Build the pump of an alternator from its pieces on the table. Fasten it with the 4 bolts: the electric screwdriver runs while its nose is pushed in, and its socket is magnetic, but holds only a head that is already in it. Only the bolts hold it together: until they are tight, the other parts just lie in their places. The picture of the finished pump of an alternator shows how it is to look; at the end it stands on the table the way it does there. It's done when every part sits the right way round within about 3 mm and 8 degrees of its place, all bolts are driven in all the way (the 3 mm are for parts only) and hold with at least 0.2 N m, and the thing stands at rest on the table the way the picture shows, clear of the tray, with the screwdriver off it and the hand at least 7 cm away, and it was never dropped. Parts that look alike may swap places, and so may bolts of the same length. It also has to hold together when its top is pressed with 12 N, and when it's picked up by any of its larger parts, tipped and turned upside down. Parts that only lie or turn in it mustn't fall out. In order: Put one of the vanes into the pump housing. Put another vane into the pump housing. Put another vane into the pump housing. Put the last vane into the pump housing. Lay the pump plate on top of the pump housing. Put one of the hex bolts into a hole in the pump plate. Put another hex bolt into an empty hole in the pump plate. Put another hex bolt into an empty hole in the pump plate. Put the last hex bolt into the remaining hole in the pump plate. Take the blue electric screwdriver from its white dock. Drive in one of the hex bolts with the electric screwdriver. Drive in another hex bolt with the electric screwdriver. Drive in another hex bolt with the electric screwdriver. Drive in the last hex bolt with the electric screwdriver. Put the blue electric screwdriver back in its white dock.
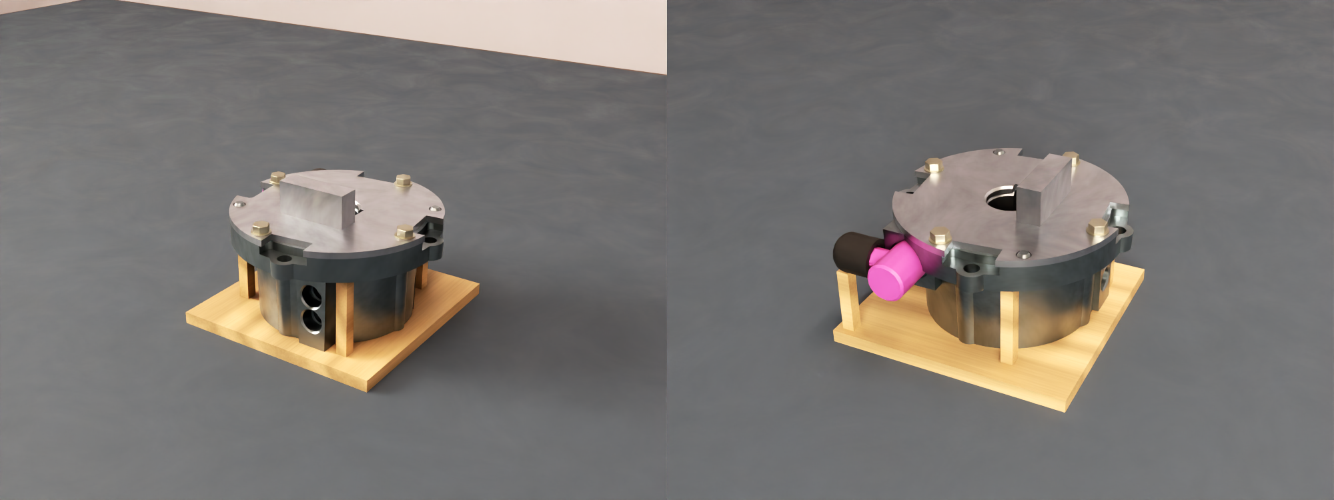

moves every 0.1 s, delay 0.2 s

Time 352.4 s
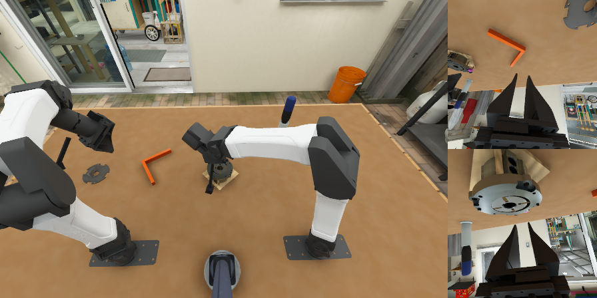C549 R492638359501566575400502501022 L401620352531587539420501560025

R532484500490488491500 L471517501487491504506
R542486501487483489500 L463525501485489506500
R550488502485480489500 L457530502484488507503
R554489501484478490500 L455534503484488508500
R556490500485478492503 L455536505484488509500
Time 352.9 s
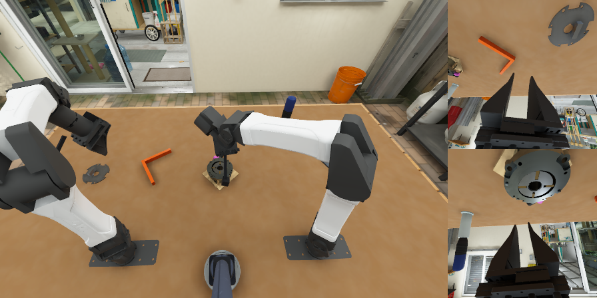C549 R505631361499576565403514482022 L389627353521594526412506548034

R555491500486479495500 L456537505485489509500
R554491500487480498497 L458536505487490509500
R554490500489481500500 L463532505490492508500
R554489500490481502500 L470527505492494507505
R552488501493483505500 L480520503495496505500
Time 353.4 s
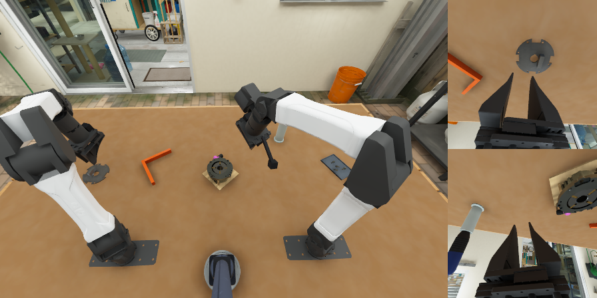C549 R532627362490589544416516449020 L369644354506600506404504529034

R552489502495484507500 L488515502497497503500
R552489502498485509500 L494509502499498501497
R552489502500487510500
R548489501502489510500
R542489501503491510500
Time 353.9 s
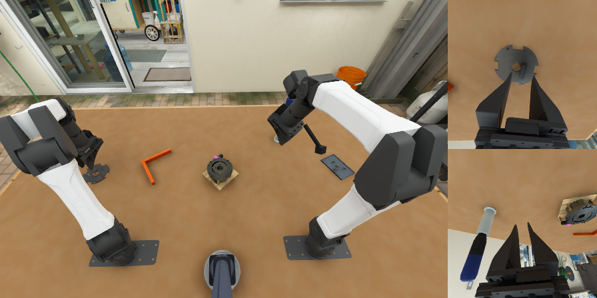C549 R557622364474592530431504428020 L362651355501600499403502524036

R531492501503494508500
R522495501503496506500
R511497500
R504498500501499502500
hold
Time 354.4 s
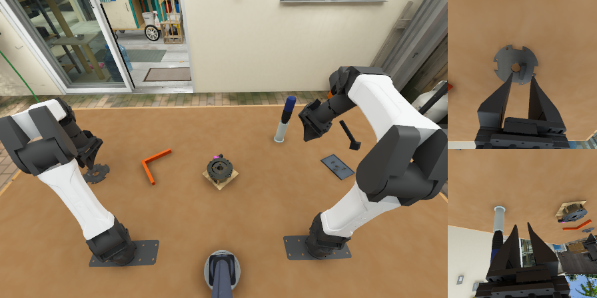C549 R574618364460587530439500421020 L362651355501600499403502524036

hold
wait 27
L499502501500500501497
L499505502
L499509502501500501494
L499512501
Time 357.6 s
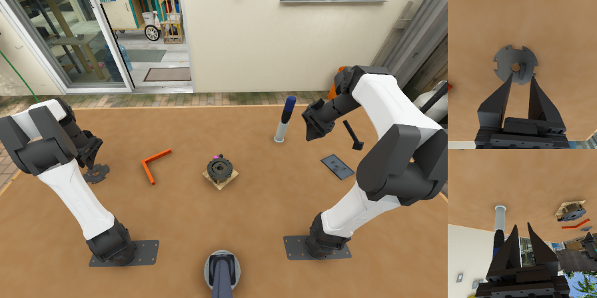C549 R575618364460586530439500420020 L362652355501600499403501524033

L500515500500500501496
L500515501
L500515500500500501493
L500511500
L500508500
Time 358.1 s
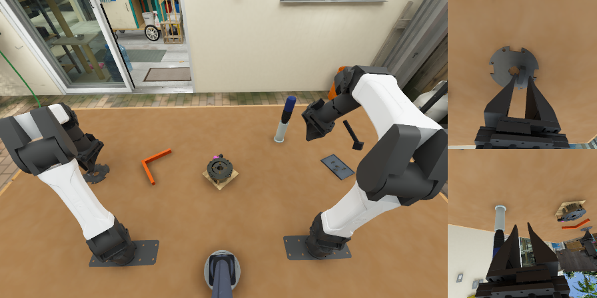C549 R575618364460586530439500420020 L362657355500600500403500524018

hold
hold
L500502500500500500491
hold
L500502501500500500497
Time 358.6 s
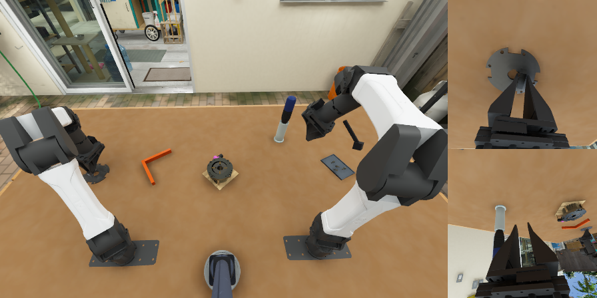C549 R575618364460586530439500420020 L362659355500600500403500524010

hold
L499502500500500501495
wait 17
L501498501
L504493501
L511489500499498500500
L519485500498495500500
L531484499497491499500
L543484499496488499500
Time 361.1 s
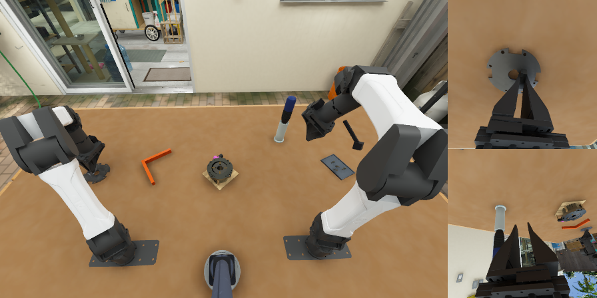C549 R575618364460586530439500420020 L365658356500600500403500523010

L553486498494485500500
L558487497494484501500
L560488496494484502500
L560489496494486502500
L559489496494486503500
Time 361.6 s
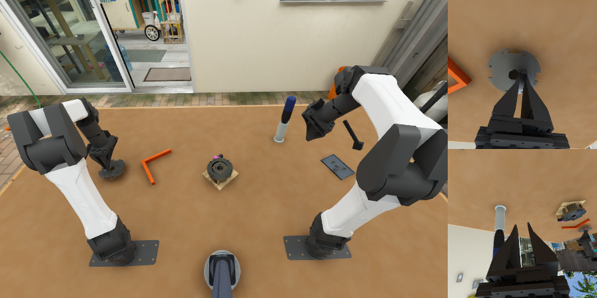C549 R575618364460586530439500420020 L387652357502600496400502502010

L558489497495486504500
L557490498496487504500
L557490498497488505500
L556489496497488505500
L557489495498487505500
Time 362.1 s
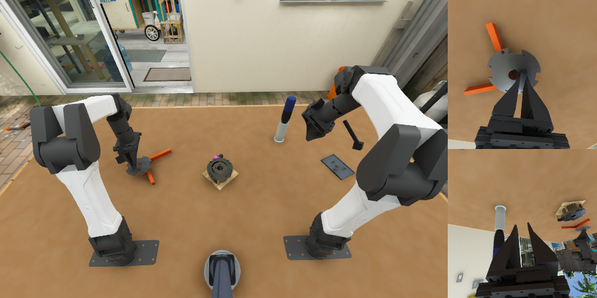C549 R575618364460586530439500420020 L415649357501600492402500480010

L557489494499487505500
L557490493499488505500
L558491492500488505500
L558493493500488505500
L559493495501487505500
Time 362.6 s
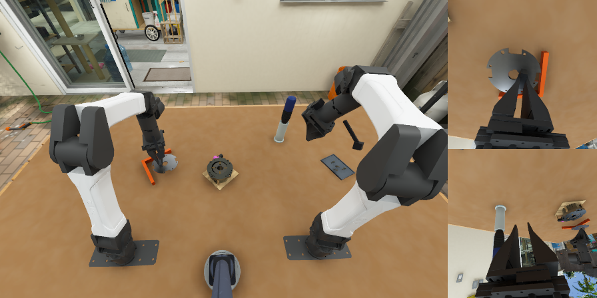C549 R575618364460586530439500420020 L442645356499600492408496462010

L558492497502486504500
L558492498503486503500
L557492498504486503500
L554494498504487502500
L546496497503488501500
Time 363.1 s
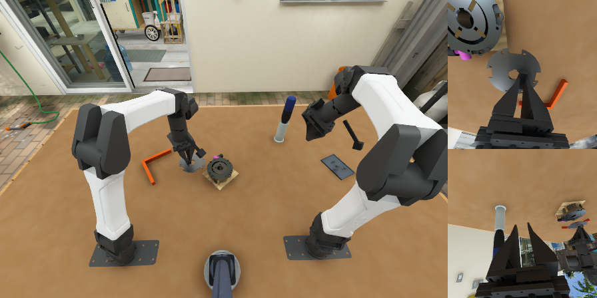C549 R575618364460586530439500420020 L471642355498600496418496443010

L535498497502491500500
L526500496502493500500
L517501496
L511501496501498499500
L506501497
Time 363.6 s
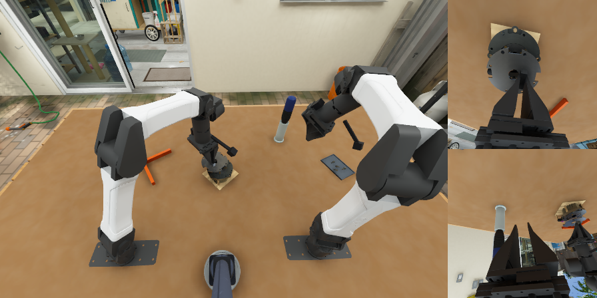C549 R575618364460586530439500420020 L489641353499600499428499430010

L503501498
L502500499
hold
hold
hold
